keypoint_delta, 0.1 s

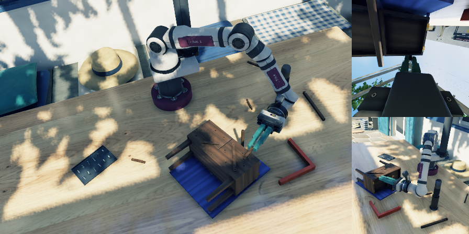R 126 826 586, -61 -1 -79, 79 -1 -61, 7. Camera 947, -11 74 66, 99 14 0

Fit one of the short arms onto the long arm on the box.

R500501500488500509512500491
